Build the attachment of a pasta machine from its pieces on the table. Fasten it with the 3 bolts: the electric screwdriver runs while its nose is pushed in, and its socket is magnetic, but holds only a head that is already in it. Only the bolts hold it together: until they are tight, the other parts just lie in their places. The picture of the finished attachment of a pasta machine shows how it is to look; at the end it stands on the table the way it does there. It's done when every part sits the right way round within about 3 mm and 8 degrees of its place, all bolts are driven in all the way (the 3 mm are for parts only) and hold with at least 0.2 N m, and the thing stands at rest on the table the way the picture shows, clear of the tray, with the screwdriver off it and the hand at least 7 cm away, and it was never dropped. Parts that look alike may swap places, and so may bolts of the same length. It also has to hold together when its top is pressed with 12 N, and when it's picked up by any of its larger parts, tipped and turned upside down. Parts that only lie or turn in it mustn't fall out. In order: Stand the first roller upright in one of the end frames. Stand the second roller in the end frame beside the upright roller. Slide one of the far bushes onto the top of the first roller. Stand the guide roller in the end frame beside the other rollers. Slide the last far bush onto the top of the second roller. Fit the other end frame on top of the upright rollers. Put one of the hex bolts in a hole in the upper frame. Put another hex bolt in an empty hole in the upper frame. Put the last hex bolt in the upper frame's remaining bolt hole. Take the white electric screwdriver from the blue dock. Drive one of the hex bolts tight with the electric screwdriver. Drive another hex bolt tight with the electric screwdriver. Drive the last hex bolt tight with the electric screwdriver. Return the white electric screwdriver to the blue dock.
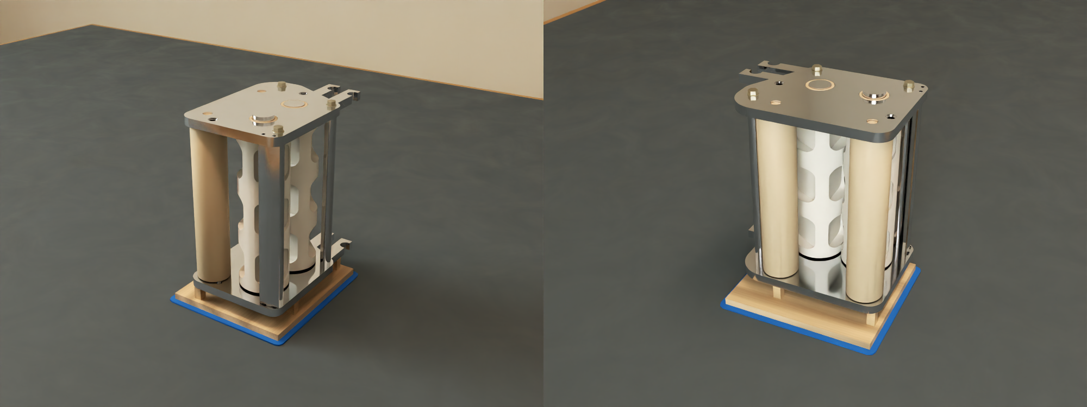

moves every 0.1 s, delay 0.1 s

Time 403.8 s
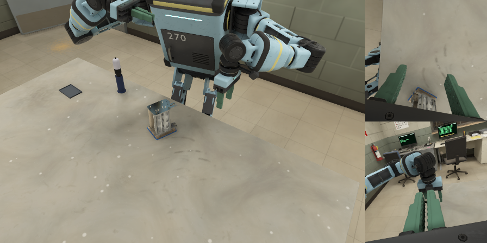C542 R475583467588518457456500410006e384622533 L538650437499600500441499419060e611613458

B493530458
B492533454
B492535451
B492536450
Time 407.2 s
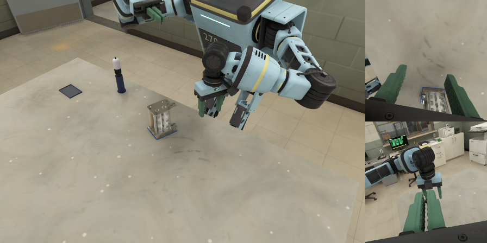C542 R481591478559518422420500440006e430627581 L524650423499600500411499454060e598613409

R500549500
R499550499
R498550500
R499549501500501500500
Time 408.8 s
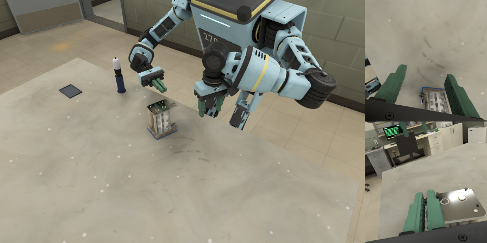C542 R480668479559518421420500440006e452665599 L524650423499600500411499454060e598613409

hold
hold
R500500500
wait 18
R500501499500501500500
R501501499
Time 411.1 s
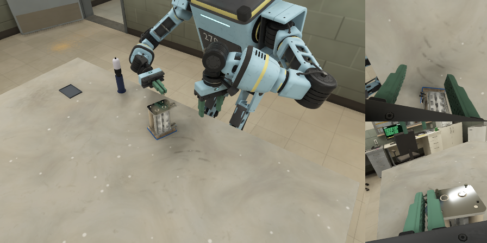C542 R480668479559518421420500441006e452665599 L524650423499600500411499454060e598613409

R502503498
R503506497
R504508496499501500500
R504509495
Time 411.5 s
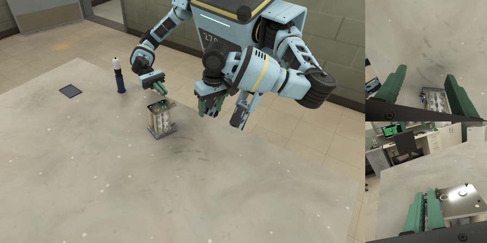C542 R481670478558517420419500441006e452666599 L524650423499600500411499454060e598613409

R504508496
R503505497
hold
hold
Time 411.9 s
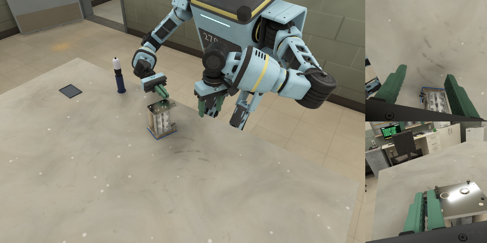C542 R482673476557517420419499442006e454668598 L524650423499600500411499454060e598613409

R500500500
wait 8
R500502500
R500503500
R500504500
R500505500501500499500
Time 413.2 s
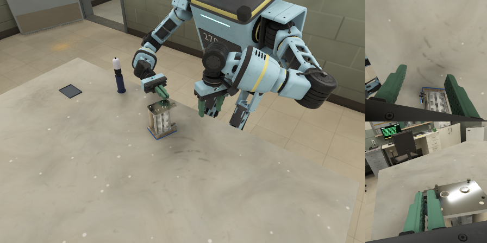C542 R482674476557517420419499442006e455668597 L524650423499600500411499454060e598613409

R500506500
R500506500
R500505500
R500504500
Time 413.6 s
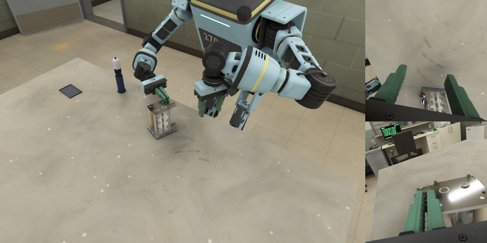C542 R482676476557517420419501442006e455669597 L524650423499600500411499454060e598613409

R500504500
R500500500
hold
hold
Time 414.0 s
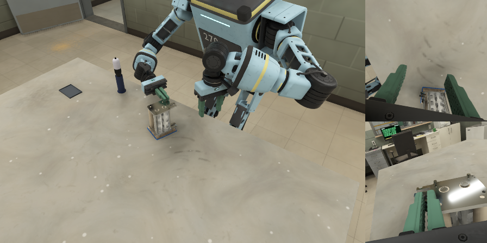C542 R482676476557517420419501442006e456670597 L524650424499600500411499454060e598613409

hold
hold
hold
hold
